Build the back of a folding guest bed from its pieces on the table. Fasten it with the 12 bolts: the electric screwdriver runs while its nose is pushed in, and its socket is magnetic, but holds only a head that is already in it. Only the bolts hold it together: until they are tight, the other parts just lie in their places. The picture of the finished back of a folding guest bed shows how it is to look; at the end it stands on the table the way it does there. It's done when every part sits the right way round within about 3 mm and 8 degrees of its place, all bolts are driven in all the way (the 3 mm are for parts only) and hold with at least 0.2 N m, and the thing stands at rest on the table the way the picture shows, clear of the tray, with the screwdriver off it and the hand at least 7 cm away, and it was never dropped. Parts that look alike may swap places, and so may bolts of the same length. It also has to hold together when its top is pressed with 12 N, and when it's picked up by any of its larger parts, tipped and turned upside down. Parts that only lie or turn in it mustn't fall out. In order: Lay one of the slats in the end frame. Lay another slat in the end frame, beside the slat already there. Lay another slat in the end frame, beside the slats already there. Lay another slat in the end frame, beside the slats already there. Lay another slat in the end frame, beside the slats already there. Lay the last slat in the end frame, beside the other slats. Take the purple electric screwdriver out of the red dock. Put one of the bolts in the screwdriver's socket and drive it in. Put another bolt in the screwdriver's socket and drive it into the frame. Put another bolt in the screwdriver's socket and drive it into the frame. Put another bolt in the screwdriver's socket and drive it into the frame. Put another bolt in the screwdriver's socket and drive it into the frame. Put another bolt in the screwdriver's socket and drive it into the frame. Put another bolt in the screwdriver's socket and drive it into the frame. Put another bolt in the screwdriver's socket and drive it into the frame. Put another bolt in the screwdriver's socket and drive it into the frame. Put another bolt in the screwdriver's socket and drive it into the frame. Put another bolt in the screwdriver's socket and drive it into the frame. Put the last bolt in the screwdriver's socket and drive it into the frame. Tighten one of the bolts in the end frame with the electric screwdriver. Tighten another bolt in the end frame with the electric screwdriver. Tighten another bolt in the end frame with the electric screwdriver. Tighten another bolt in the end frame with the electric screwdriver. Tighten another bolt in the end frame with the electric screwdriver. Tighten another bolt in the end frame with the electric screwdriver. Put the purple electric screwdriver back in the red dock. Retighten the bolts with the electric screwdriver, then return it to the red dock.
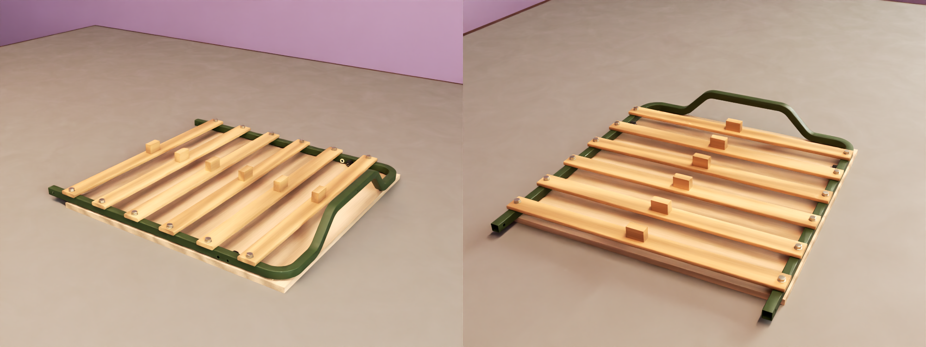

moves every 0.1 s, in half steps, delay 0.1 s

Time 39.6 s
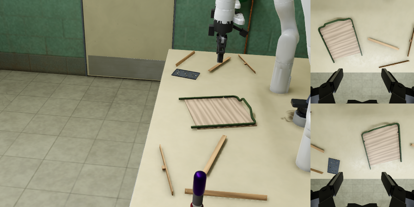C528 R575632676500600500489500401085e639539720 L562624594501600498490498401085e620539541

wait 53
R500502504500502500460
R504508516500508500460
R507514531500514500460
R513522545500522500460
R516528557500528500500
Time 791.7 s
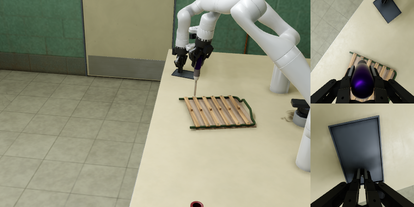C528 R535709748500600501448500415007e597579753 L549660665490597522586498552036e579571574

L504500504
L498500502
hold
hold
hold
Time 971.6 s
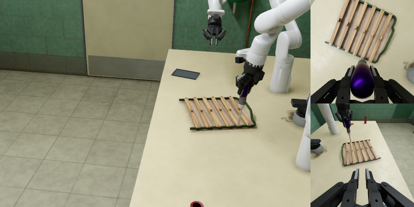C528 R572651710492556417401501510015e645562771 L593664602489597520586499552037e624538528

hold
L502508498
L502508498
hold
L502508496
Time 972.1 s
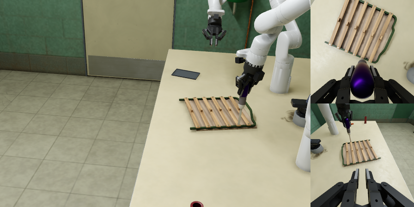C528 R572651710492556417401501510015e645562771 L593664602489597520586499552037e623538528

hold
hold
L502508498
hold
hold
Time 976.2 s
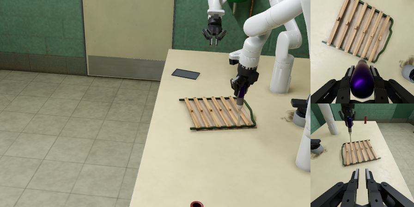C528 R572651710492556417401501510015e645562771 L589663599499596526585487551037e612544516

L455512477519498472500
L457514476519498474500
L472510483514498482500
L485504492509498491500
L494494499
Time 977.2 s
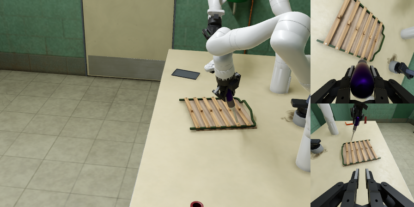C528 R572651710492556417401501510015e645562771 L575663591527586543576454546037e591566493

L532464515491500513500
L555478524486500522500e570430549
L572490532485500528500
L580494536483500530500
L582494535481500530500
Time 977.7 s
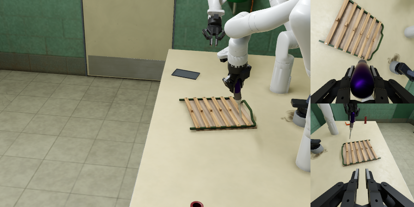C528 R572651710492556417401501510015e645562771 L583656594516592537580466549037e607551503

L578494534483502528500
L563504525486502524500
L544514517490500517500
L525520509
L510522503498500502500
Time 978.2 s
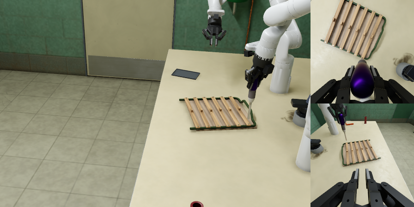C528 R572651710492556417401501510015e645562771 L603657603491597521586497552037e637536527

L502514500
hold
hold
hold
hold
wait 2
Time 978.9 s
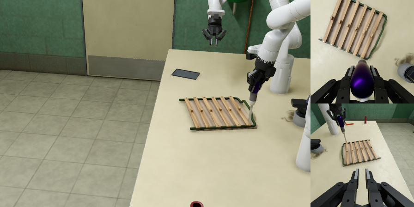C528 R572651710492556417401501510015e645562771 L605660604490597520586498552037e637536530

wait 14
L500500500
L498502498
L498504496
L500506498
L500506500
L500504500
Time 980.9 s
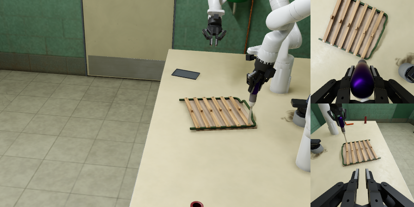C528 R572651710492556417401501510015e645562771 L605661603490597520586498552037e636536530

L500502500
L502502500
L500502500
L500502500
L500504500
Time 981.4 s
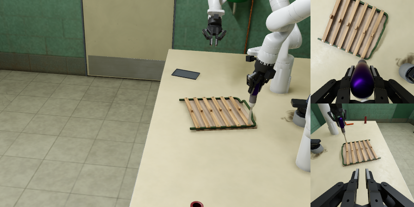C528 R572651710492556417401501510015e645562771 L605662603490597520586498552037e635536530

L502506498
L502508498
L502508496
L500508496
L502510496
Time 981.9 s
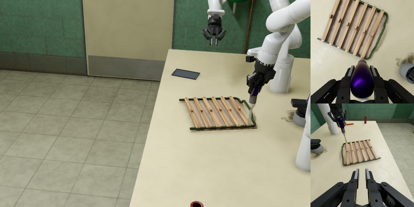C528 R572651710492556417401501510015e645562771 L605663603490597520586498552037e635536530

L502508496
L502510496
hold
L502508496
L502508496
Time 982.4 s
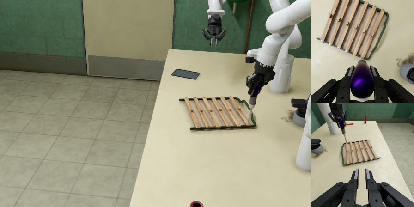C528 R572651710492556417401501510015e645562771 L605664603490597520586498552037e634536530

hold
L502508498
hold
L502508496
L502508496
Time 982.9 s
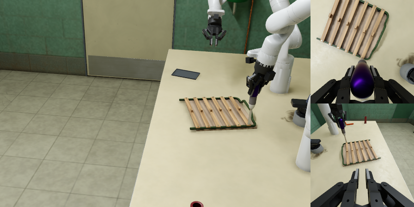C528 R572651710492556417401501510015e645562771 L605664603490597520586498552037e633536531

hold
hold
hold
L504510496
hold
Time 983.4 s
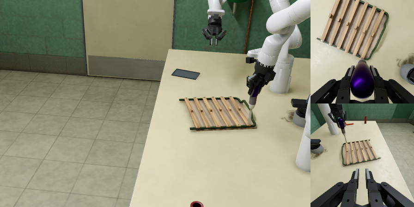C528 R572651710492556417401501510015e645562771 L605664603489597521585498552036e634536531

hold
hold
hold
hold
L502508498
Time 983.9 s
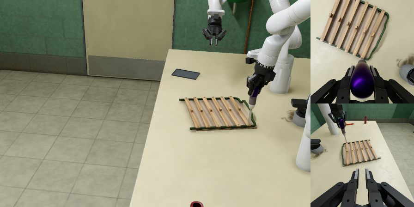C528 R572651710492556417401501510015e645562771 L605664603489597521585498553036e634536531

L502510498
L504506500
hold
L502500498
L500496500
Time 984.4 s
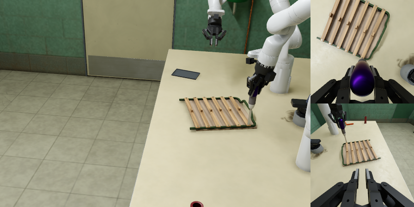C528 R572651710492556417401501510015e645562771 L605664603489597520585499553036e634536531

L500496500
L500498500
hold
hold
hold
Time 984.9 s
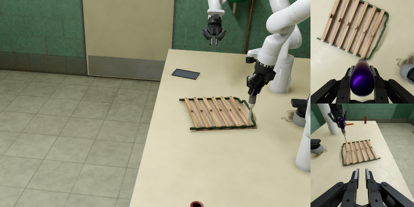C528 R572651710492556417401501510015e645562771 L605664603490597520586498552036e634536531

hold
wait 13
L496498498502500496500
L489500495505500491500
L476502484510500483500
L463504476515500474500
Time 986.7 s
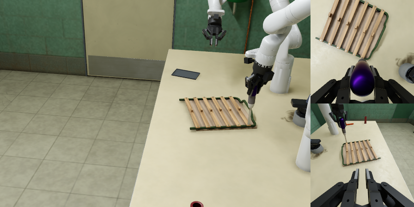C528 R572651710492556417401501510015e645562771 L603664602494597523585494552036e631536529

L455508471519500470500
L453512471519500468500
L455516473519498470500
L459516474517498472500
L472512483512500481500
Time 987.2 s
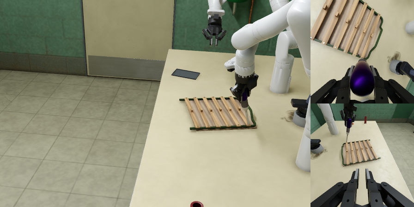C528 R572651710492556417401501510015e645562771 L591666595521590539579461548036e603552504

L485506490507500489500
L493498495
L494490497
L490478497500500500500
L487470495
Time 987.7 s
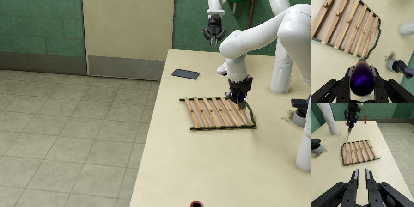C528 R572651710492556417401501510015e645562771 L587666592527586543576454546036e595561496

L492462501
L497456510498500500500e515488504
L502464534496500504500
L504480558495500509500
L511492581493502511500
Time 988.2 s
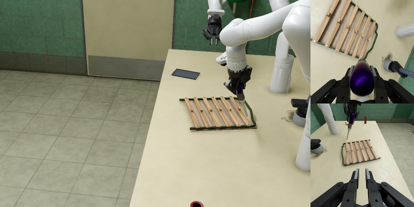C528 R572651710492556417401501510015e645562771 L586657597525587542577456547036e599558497

L512496593494500515500
L515496599492500515500
L513496597492500517500
L511496599492500517500
L513496599494500517500e505488604
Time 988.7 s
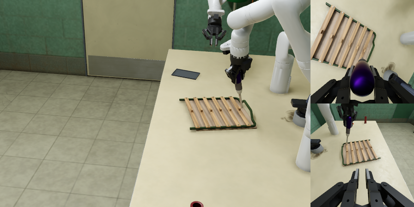C528 R572651710492556417401501510015e645562771 L590657622514593534582470549036e598550525

L511496599494500517500
L510496595494500517500
L510494595492500515500
L512494595492500515500
L513496597492500517500
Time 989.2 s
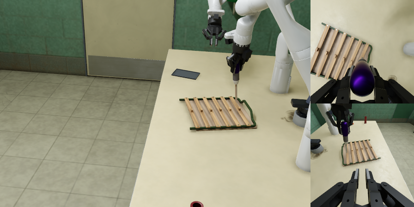C528 R572651710492556417401501510015e645562771 L593657648502597526585485551036e598549553

L512498595494500517500e513524601
L511504579495500513500
L506512558495500511500
L503520532
L502522516
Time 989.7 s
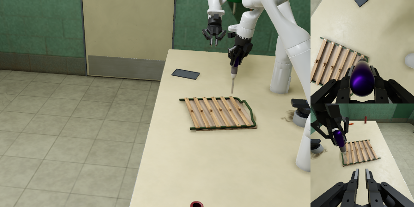C528 R572651710492556417401501510015e645562771 L596658669491598520586498551036e601555578

L500516502
hold
hold
hold
L498498500
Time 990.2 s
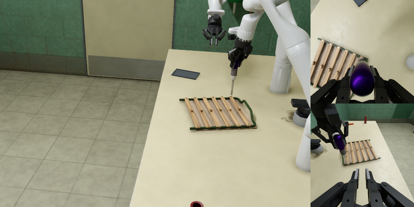C528 R572651710492556417401501510015e645562771 L596661669490597520586498551036e601557581

hold
hold
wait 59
L500494500
L500480500
L498462496
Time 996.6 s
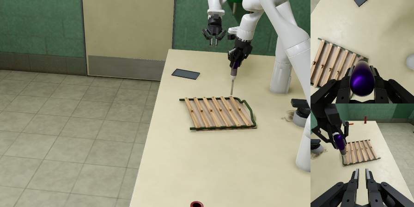C528 R572651710492556417401501510015e645562771 L596661669490597520586498551036e601557581

L495450487500498502500
L490450467
L484460441
L475474416e505468419
L472486405
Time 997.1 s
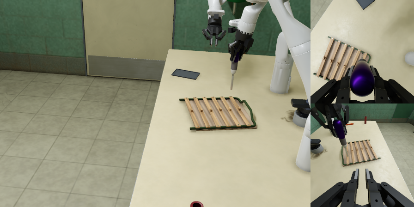C528 R572651710492556417401501510015e645562771 L593650660489597520585499552036e604551572

L471488401
L471490399
L469488399500500500500
L471486397
L470488395e546480421
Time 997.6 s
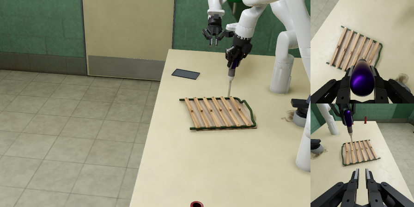C528 R572651710492556417401501510015e645562771 L585647633489597521586499552036e611542548

L471488399
L471488401500500498500
L473488402
L473492402
L472490406500500500500
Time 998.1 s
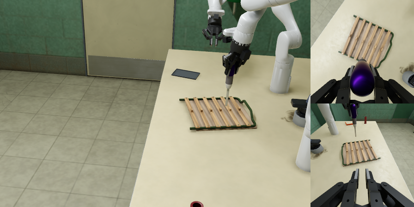C528 R572651710492556417401501510015e645562771 L578644606489597522586498552036e627537531

L472490406
L474488406e547496485
L476488406
L474490406
L471492403
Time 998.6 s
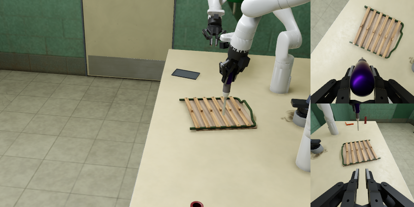C528 R572651710492556417401501510015e645562771 L571641581489597522586498552036e642535526

L469490399
L470488395500500500500
L470488395
L470492395e490512445
L469492397
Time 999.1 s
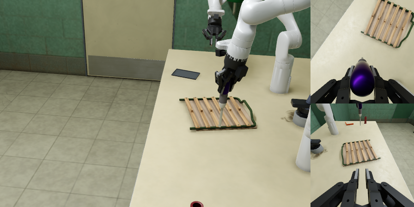C528 R572651710492556417401501510015e645562771 L563639553489597522586498551036e645536520

L471490399
L473488400
L473488398
L469488401
L467488403500500502500
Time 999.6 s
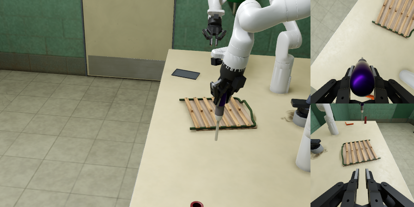C528 R572651710492556417401501510015e645562771 L556637529489597522586498551036e642540505

L469490403e481528438
L473492398
L473494398
L469492403
L467492403500500500500
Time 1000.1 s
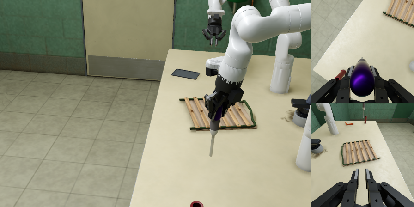C528 R572651710492556417401501510015e645562771 L548634502488597523586499551036e637548489

L467492403
L469492401
L469488401
L469488401
L469490403
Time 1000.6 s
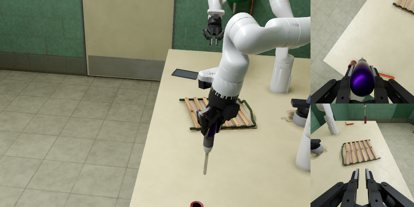C528 R572651710492556417401501510015e645562771 L540632472488597523586498551036e627558476

L472500410500500500500e450554461
L476512424
L482530450
L487542473500500502500
L493550489
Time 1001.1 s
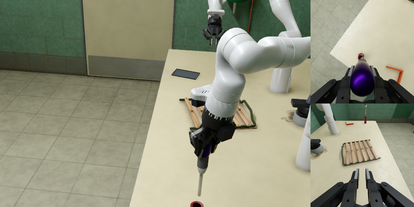C528 R572651710492556417401501510015e645562771 L534634453489596524586497551036e614572467

L500554496
L502556500
L500556502
L500554500
L500554498
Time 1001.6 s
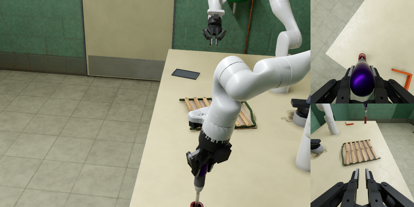C528 R572651710492556417401501510015e645562771 L533650452488596524586498551036e617575463

L500554500
L500554500
L500546500e506516485
L502538500
L502520502
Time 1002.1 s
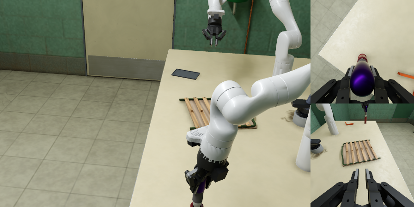C528 R572651710492556417401501510015e645562771 L533666451488596524586498551036e618579459

L500504500
hold
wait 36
L500502502500500500515
L500502502500500500514
hold
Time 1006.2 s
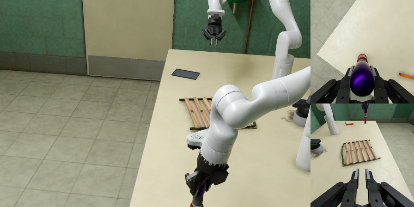C528 R572651710492556417401501510015e645562771 L533667451487596524586499551036e618580459

hold
L498500498
hold
hold
hold
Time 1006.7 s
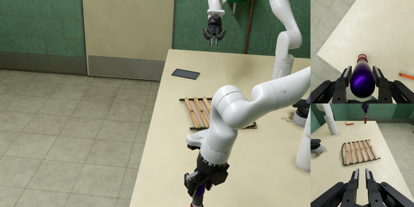C528 R572651710492556417401501510015e645562771 L533668451488596524586498551050e618580458

hold
L498498504498500498500
L497496506496500496500
L495494511494500497500
L497494506
L496496504498500498500
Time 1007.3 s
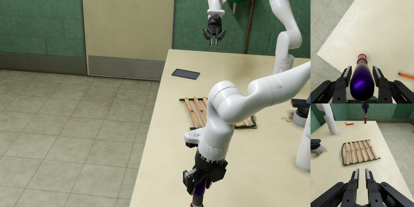C528 R572651710492556417401501510015e645562771 L533667453489597521586498552050e617579460

hold
hold
hold
L500500500500500500460
L500500500500500500460
L500500500500500500460
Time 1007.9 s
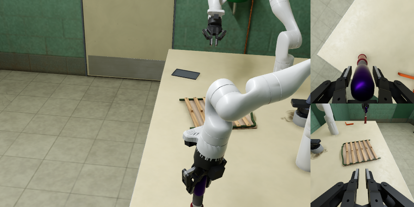C528 R572651710492556417401501510015e645562771 L532667453490597520586498552050e616578461

L500500500500500500461
hold
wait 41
L500492500
L502476500
L500452502
